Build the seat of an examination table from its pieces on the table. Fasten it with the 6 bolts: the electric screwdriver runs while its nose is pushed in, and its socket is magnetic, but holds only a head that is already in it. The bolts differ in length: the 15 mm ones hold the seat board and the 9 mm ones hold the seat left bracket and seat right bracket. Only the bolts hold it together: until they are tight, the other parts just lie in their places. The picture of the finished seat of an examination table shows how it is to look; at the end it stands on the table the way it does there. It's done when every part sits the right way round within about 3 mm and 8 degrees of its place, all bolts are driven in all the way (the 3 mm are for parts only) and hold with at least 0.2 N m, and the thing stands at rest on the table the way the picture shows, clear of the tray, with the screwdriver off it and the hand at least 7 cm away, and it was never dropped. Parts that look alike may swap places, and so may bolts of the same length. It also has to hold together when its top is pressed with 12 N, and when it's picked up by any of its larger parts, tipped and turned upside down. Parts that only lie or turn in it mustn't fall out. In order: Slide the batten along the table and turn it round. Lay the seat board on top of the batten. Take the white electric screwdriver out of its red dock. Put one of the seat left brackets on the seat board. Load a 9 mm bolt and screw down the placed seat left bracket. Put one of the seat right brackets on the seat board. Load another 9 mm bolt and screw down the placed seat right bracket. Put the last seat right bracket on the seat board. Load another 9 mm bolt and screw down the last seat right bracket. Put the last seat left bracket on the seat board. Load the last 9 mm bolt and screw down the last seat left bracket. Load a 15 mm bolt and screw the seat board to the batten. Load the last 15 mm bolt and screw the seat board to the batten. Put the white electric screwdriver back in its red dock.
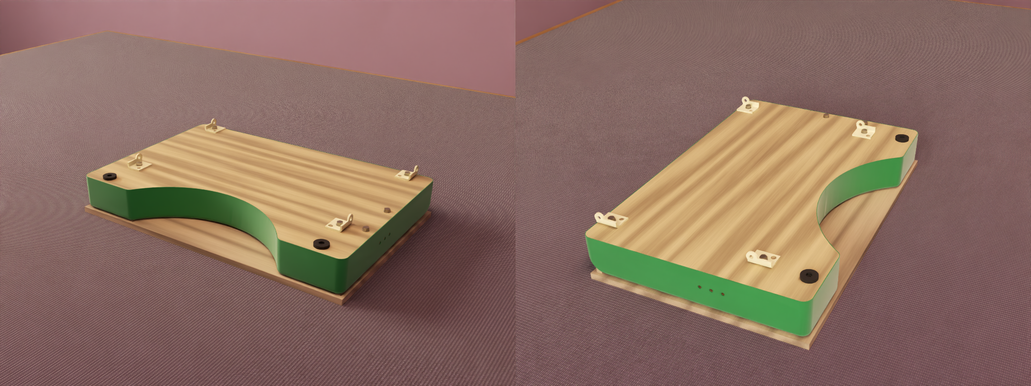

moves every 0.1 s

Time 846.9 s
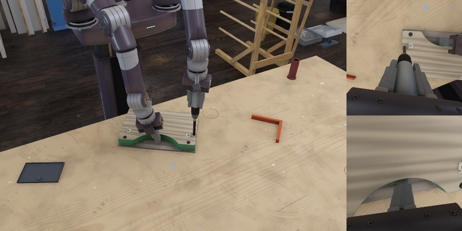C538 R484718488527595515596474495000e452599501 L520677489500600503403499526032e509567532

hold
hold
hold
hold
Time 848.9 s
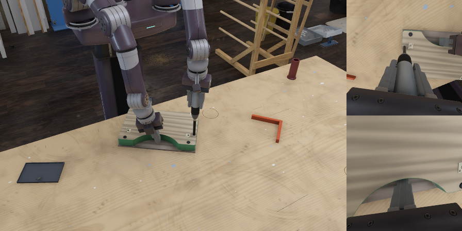C538 R484718488527595515596474495000e452599501 L520677489500600504403499526032e509567532

hold
hold
hold
hold
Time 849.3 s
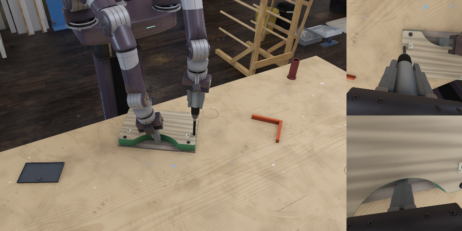C538 R484718488527595515596474495000e452599501 L520677489500600504403499526032e509567532

hold
hold
hold
hold
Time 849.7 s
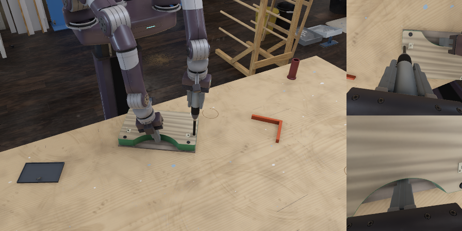C538 R484718488527595515596474495000e452599501 L520677489500600504403499526032e509567532

hold
hold
hold
hold
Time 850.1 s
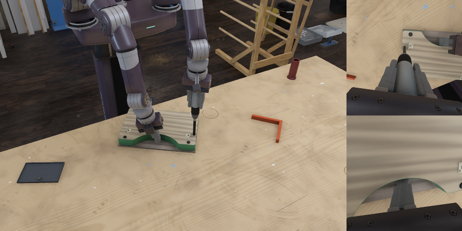C538 R484718488527595515596474495000e452599501 L520677489500600504403499525032e509567532

hold
hold
hold
hold
